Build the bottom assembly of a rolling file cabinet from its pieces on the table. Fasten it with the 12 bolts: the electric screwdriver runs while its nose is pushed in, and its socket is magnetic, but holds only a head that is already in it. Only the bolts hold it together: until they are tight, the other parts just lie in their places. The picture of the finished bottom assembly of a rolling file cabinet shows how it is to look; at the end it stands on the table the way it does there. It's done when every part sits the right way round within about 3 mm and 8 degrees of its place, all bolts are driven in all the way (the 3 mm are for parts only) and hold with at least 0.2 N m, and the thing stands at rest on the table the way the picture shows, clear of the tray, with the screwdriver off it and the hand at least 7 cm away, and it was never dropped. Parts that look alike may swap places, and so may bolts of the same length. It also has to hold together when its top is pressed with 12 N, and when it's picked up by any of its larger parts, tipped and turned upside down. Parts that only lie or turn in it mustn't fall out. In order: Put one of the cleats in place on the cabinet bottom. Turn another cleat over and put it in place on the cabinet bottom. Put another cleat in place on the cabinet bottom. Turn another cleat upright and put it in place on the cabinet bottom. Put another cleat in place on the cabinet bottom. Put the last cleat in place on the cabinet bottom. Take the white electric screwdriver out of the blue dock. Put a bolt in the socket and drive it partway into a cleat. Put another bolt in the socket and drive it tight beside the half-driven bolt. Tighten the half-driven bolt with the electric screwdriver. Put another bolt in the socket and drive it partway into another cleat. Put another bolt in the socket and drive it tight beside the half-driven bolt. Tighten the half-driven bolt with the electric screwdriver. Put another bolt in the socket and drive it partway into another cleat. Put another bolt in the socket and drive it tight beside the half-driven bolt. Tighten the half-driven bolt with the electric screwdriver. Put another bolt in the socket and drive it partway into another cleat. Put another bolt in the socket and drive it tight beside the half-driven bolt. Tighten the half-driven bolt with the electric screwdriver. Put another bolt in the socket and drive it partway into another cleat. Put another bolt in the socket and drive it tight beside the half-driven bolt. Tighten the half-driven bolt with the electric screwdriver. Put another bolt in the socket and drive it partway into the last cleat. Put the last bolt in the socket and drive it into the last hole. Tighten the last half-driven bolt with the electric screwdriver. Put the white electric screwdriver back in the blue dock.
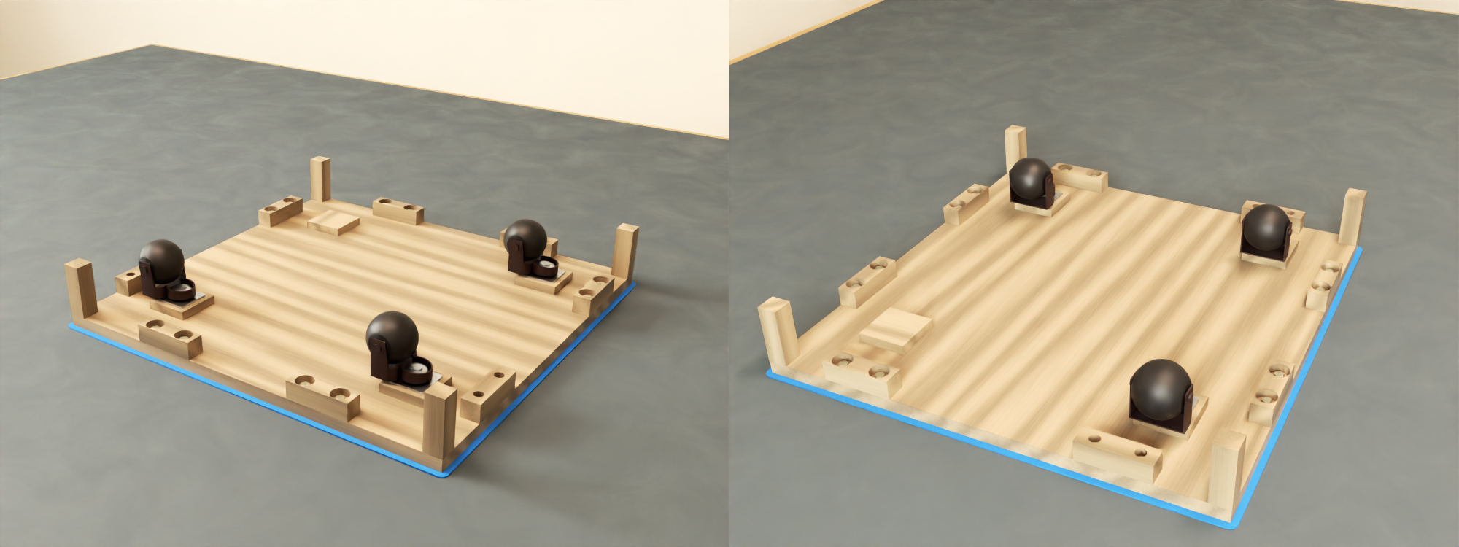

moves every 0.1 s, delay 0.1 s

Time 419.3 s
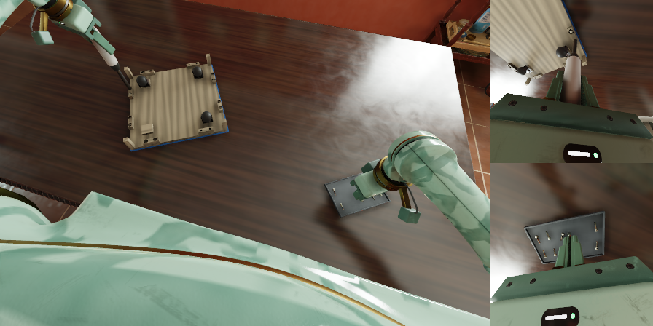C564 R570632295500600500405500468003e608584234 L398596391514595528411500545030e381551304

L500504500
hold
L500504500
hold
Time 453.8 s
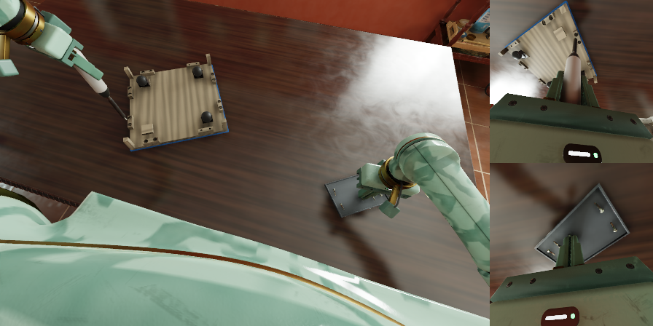C564 R575636296499600500403500524002e605587231 L407585354514595527411501545030e363524277

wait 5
R500499500500500500509
R500495500
R500491500
R500490499500500500509
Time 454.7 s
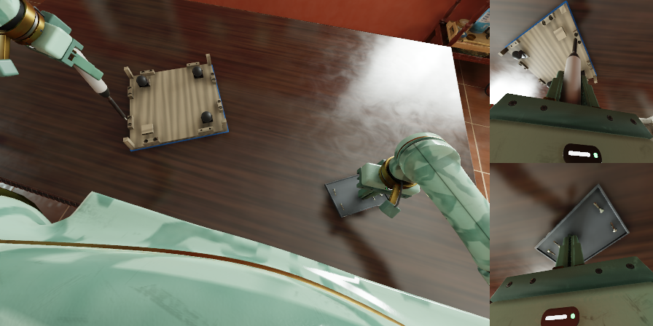C564 R575635297499600500403500524002e606587231 L407585354514595527411501545030e363524277

R500491499
hold
hold
hold
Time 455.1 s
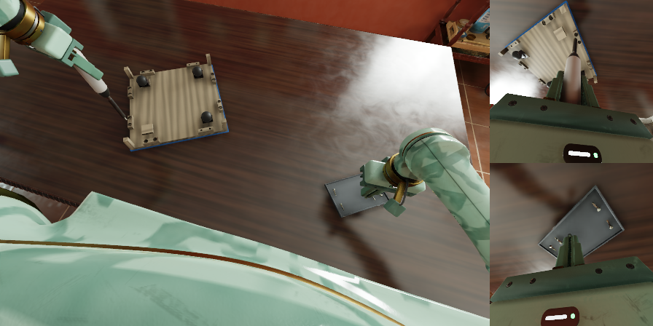C564 R575632296499600500403500524003e607585232 L407585354514595527411501545030e363524277

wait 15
L500499499
L499505499
L499513499
L499514499
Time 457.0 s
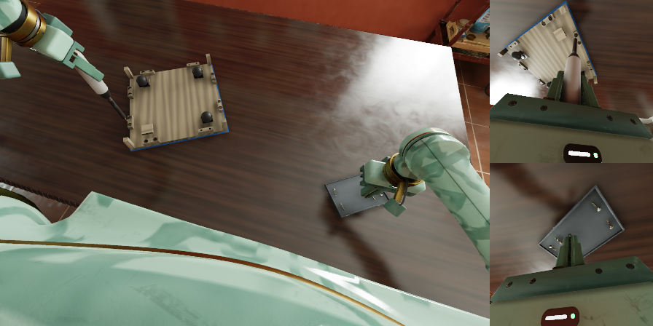C564 R575632296499600500403500524003e607585232 L407587354514595527411501545030e363524277

L500511498
L500507498
L500503499
L500501500
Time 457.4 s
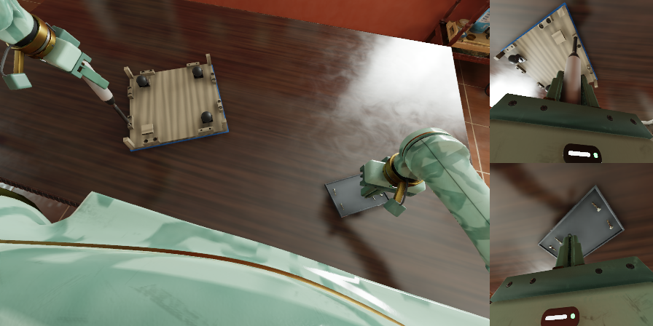C564 R575632296499600500403500524003e607585232 L407592354514595527411501545030e363525278

hold
L501500500
L501499501
L500498500
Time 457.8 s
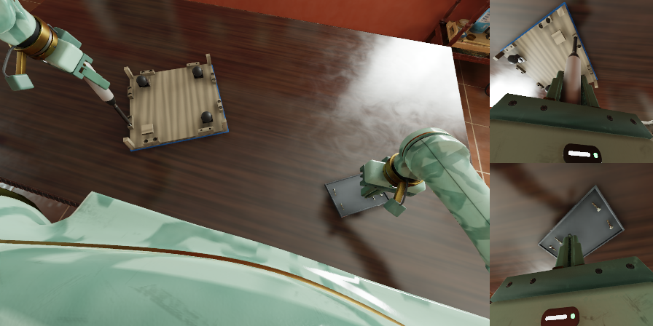C564 R575632296499600500403500524003e607585232 L407593354514595527411501545030e363525278

L498498499
L499498498
L500498497
L501499497
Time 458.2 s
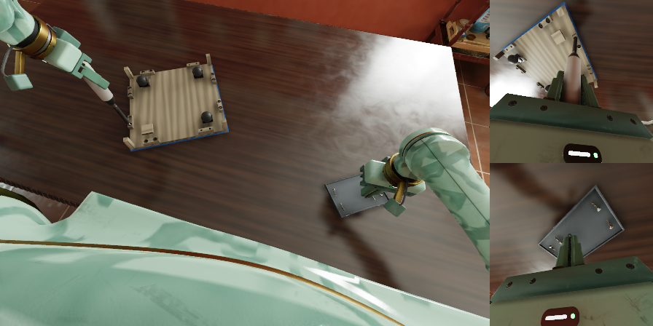C564 R575632296499600500403500524003e607585232 L407592354515595527411501545030e363525278

L501499498
L501499500
L501500502
L500500501
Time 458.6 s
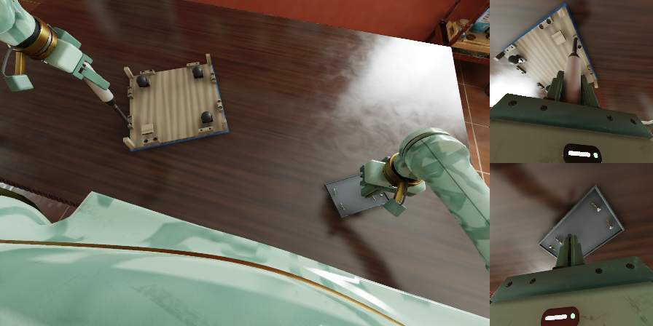C564 R575632296499600500403500524003e607585232 L407592354514595526411501545030e363525278

L499501500
hold
hold
L500502500
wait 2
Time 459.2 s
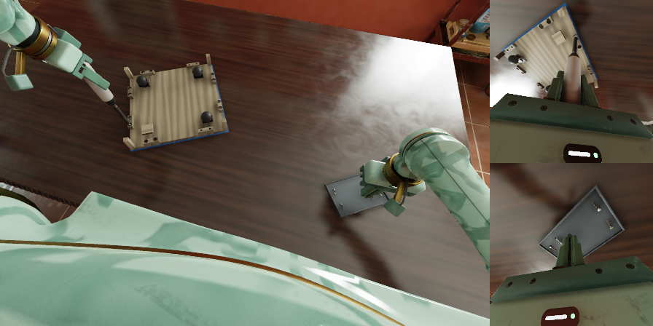C564 R575632296499600500403500524003e607585232 L407592354514595526411501545030e363525278

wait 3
L499499500
L499498500
L500497500
L500495500
hold
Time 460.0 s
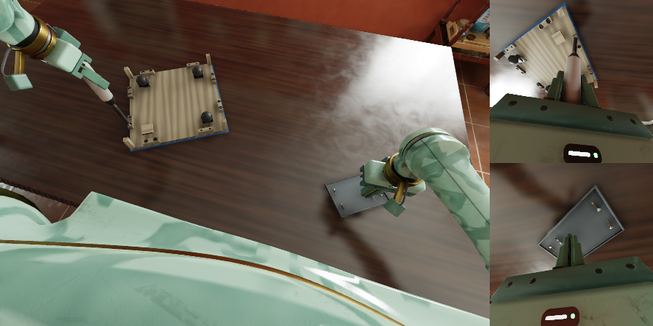C564 R575632296499600500403500524003e607585232 L407592354514595526411501545030e363525278

hold
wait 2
L500498499
hold
hold
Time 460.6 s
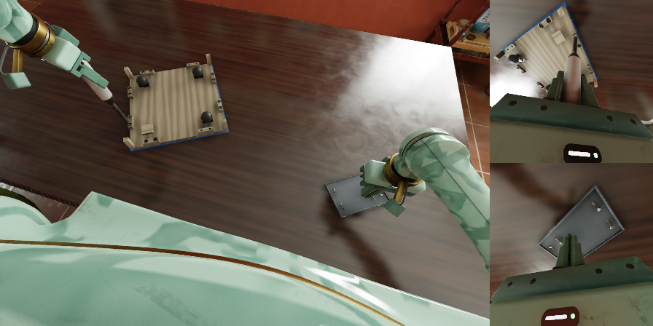C564 R575632296499600500403500524003e607585232 L407591354514595527411501545030e363525278

hold
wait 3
L500500500
hold
L501500500
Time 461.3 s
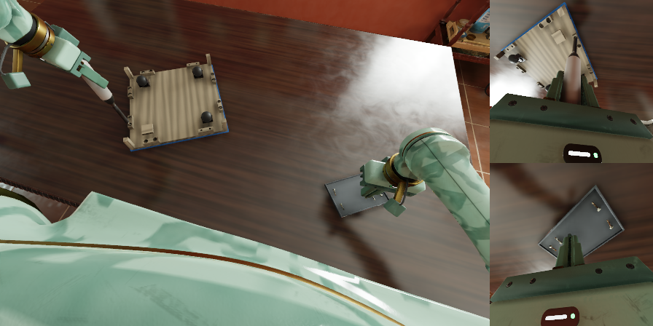C564 R575632296499600500403500524003e607585232 L407591354514595527411501545030e363525278

L501500500
L501501500
L500501499
L499500498
